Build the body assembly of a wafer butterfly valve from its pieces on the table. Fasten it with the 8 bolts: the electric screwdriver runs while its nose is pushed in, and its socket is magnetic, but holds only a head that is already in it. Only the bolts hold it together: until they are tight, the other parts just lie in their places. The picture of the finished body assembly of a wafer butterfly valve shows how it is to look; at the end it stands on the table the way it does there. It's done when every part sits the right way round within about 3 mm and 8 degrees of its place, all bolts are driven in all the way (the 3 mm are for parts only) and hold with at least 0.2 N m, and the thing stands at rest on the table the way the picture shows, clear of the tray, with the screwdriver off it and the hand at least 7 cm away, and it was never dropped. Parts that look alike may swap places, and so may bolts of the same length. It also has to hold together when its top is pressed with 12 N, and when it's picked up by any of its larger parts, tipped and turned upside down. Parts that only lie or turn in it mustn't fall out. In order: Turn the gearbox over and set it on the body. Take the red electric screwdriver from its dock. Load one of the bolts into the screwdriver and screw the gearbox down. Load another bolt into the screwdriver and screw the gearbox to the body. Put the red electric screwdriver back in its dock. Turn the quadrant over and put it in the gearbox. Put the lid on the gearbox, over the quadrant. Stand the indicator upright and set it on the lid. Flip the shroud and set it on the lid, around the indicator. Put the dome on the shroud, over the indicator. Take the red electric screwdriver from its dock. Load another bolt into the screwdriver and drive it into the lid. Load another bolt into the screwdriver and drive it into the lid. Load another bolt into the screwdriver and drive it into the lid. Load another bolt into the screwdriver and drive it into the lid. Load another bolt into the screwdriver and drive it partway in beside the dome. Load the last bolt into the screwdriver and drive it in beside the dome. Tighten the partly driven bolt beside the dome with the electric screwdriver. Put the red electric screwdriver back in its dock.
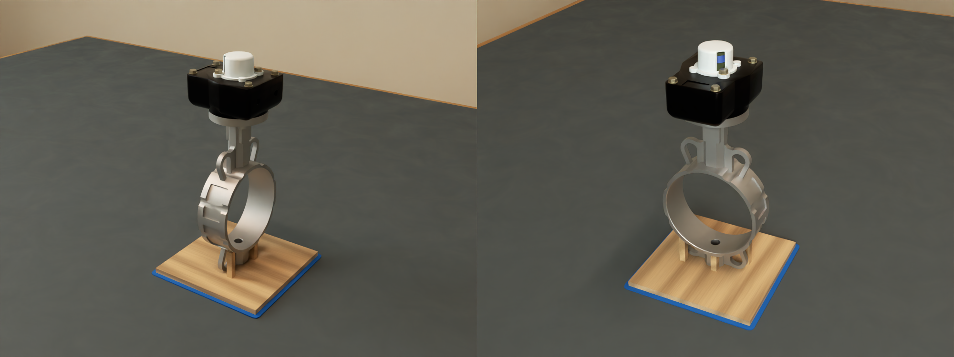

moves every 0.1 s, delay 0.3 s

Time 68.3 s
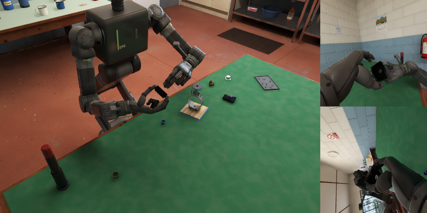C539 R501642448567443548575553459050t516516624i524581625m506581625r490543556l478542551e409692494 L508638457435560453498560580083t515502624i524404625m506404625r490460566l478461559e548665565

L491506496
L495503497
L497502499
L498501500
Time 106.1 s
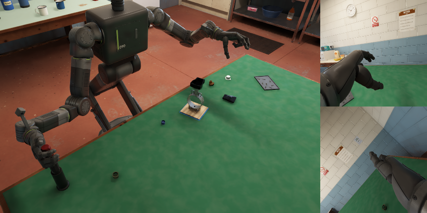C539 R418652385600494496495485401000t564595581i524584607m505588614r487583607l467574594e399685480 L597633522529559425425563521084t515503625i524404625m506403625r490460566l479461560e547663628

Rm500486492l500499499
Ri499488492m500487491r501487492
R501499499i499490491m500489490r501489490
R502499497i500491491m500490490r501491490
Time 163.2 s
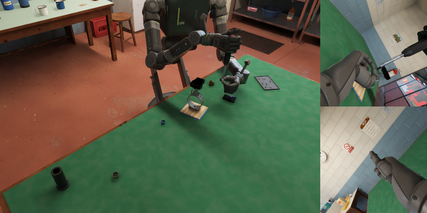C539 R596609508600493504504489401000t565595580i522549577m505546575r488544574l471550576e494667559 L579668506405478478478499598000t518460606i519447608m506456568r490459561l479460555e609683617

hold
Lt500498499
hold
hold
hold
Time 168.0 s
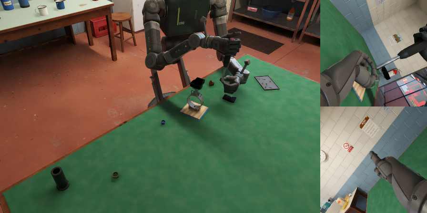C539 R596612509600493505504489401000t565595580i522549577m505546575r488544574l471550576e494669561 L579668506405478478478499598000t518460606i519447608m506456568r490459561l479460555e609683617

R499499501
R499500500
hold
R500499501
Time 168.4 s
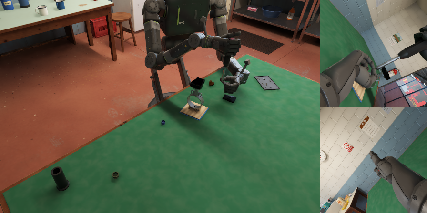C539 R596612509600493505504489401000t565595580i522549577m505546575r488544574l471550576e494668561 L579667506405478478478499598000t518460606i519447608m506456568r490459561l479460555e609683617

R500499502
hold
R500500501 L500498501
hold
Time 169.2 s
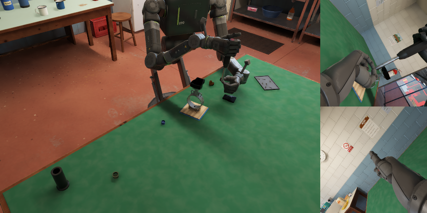C539 R596613509600493505504489401000t565595580i522549577m505546575r488544574l471550576e493669561 L579668506405478478478499598000t518460606i519447608m506456568r490459561l479460555e609683617

R499491502 Lt500497499
R499492502
hold
R500498501
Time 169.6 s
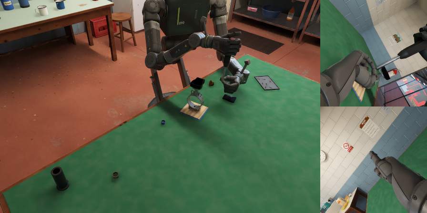C539 R596612508600493504504489401000t565595580i522549577m505546575r488544574l471550576e494668561 L579667506405478478478499598000t519460606i519447608m506456568r490459561l479460555e609683617

hold
hold
hold
hold
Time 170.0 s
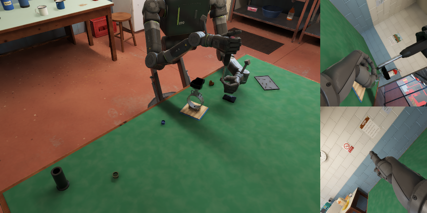C539 R596610509600492505504489401000t565595580i522549577m505546575r488544574l471550576e494667560 L579667506405478478478499598000t519459606i519447608m506456568r490459561l479460555e609683617

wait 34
Lt500498498
hold
hold
hold
Lt500498499
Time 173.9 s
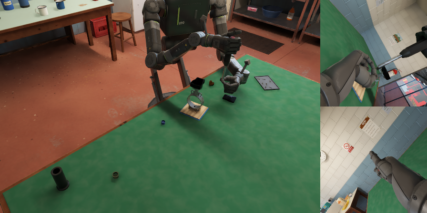C539 R596611509600493505504489401000t565595580i522549577m505546575r488544574l471550576e494667560 L579667506405478478478499598000t518459606i519447608m506456568r490459561l479460555e609683617

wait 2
Lt500499500i500501500
Lt500501500i500499500
Lt500502500i500498500
Lt500503500i500497500
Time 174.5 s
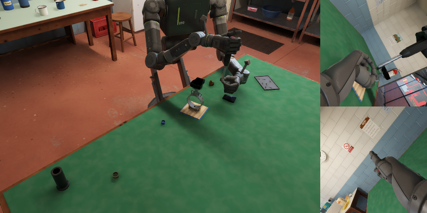C539 R596611509600493505504489401000t565595580i522549577m505546575r488544574l471550576e494667560 L579667506405478478478499598000t518459606i519447608m506456568r490459561l479460555e609683617

Lt500504500i499495500m500500501r500500501l500500501
Rr500500498 Lt500505500i499494500m500500502r500500502l500500502
Lt500504500m500500502r500501503l500501503
Lm500500502r500501503
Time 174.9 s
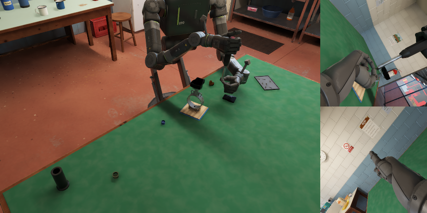C539 R596611509600493505504489401000t565595580i522549577m505546575r488544574l471550576e494667560 L579667506405478478478499598000t518461606i519445608m506456568r490459561l479460555e609683617

Lt500502501m500500502r500500502l500501502
R500496501 Lm500500502r500500502
R500489501e499494494 Lm500500502l500500501
R498480501e495486487 Lm500500502
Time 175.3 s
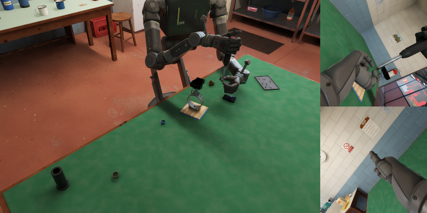C539 R596611509600493504504489401000t565595580i522549577m505545575r488544574l471550576e494667560 L579667506405478478478499598003t518466606i518440608m506456571r490460564l479461558e609683617

R492471501500497501500
R484467499500493500500
R474473496499488500500 L499499501m500500501
R466483494499485500500
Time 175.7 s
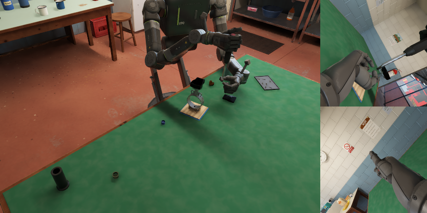C539 R596606509600493505504489401000t565595580i522549577m505545575r488544574l471550576e494665558 L579667506405478478478499598004t518467607i518439608m506456573r490460566l478461559e609683617

R464490493500485500500
R466495492500487500500e454469494
R469498493500488500500e474488501
R469499493500487500500
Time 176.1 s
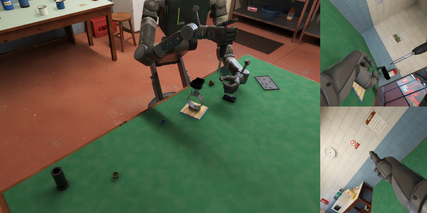C539 R585597507597492522521489403000t565595580i522549577m505545575r488544574l471550576e480652550 L579668506405478478478499597004t518467607i518439608m506456574r490460566l478461559e609683617

R469501494500487500500
R472505495499489500500
R479509497499492500500
R489509499
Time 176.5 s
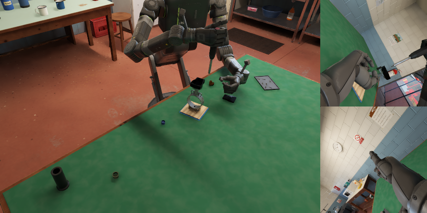C539 R574597504593491536535489407000t565595580i522549577m505545575r488544574l471550576e467646549 L579668506405478478478499598004t518467607i518439608m506456574r490460566l478461559e609683617

R497507501
R501505502
R501503502
R501501502499500500500
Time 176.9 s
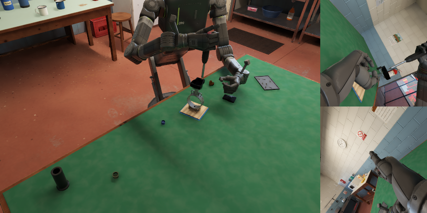C539 R564601502588491546545489411000t565595580i522549577m505545575r488544573l471550576e466650551 L579668506405478478478499598004t518467607i518439608m506456574r490460566l478461559e609683617

hold
hold
hold
hold
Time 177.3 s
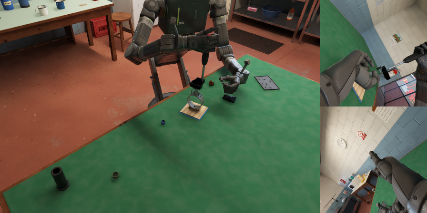C539 R564602502588491546545488411000t565595580i522549577m505545575r488544573l471550576e466652552 L579668506405478478478499598004t518467607i518439608m506456574r490460566l478461559e609683617

hold
hold
hold
hold
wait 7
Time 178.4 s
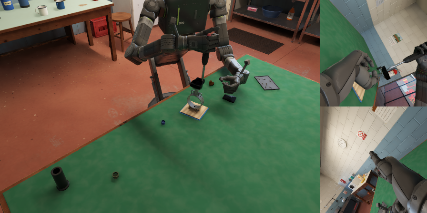C539 R564602502588490546545488411000t565595580i522549577m505545575r488544573l471550576e467652552 L579668506405478478478499598004t518467607i518439608m506456574r490460566l478461559e609683617

hold
hold
hold
hold
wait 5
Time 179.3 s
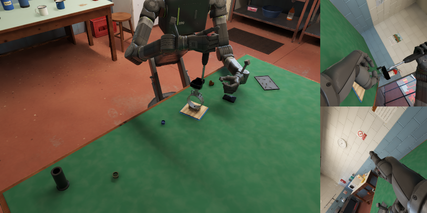C539 R564602502588490546545488411000t565595580i522549577m505545575r488544573l471550576e467652552 L579668506405478478478499598004t518467607i518439608m506456574r490460566l478461559e609683617

hold
hold
hold
hold
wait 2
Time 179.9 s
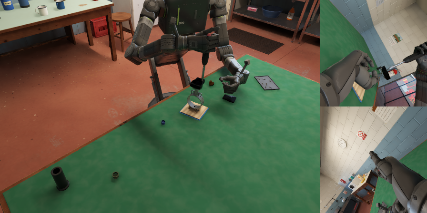C539 R564602502588490546545488411000t565595580i522549577m505545575r488544573l471550576e467652552 L579668506405478478478499598004t518467607i518439608m506456574r490460566l478461559e609683617

hold
hold
hold
hold
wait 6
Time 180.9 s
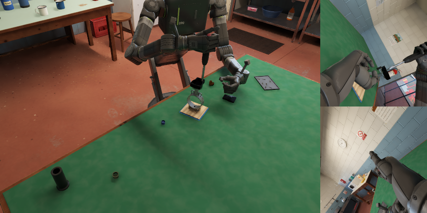C539 R564602502588490546545488411000t565595580i522549577m505545575r488544573l471550576e467652552 L579668506405478478478499598004t518467607i518439608m506456574r490460566l478461559e609683617

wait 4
R500499502
R498499503
R498500503
R499502502
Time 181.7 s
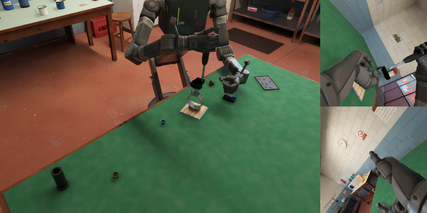C539 R564602502588490546545488411000t565595580i522549577m505545575r488544573l471550576e467652552 L579668506405478478478499598004t518467607i518439608m506456574r490460566l478461559e609683617

R500503502
R501503502
R501503502
R501503502
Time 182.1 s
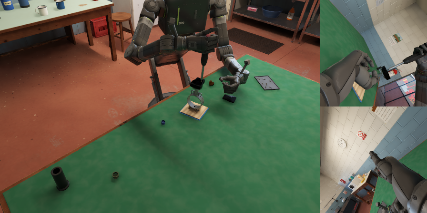C539 R563603503588490546545488411000t565595580i522549577m505545575r488544573l471550576e466653553 L579668506405478478478499598004t518467607i518439608m506456574r490460566l478461559e609683617

R501503502
R501503502
R501503502
R501503502
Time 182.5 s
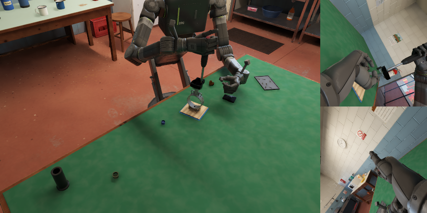C539 R563605503588490546545488411000t565595580i522549577m505545575r488544573l471550576e466654553 L579668506405478478478499598004t518467607i518439608m506456574r490460566l478461559e609683617

R502502502
R501501502
hold
R500499501l500499499
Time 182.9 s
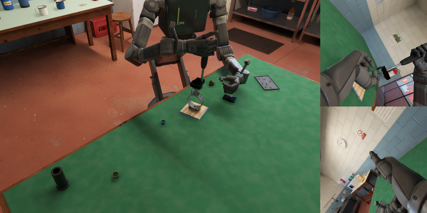C539 R564607503588490546545488411000t565595580i522549577m505545575r488544573l471550576e466655554 L579668506405478478478499598004t518467607i518439608m506456574r490460566l478461559e609683617

R501499501
R501499501
Rr500500498
hold
R500499503
hold
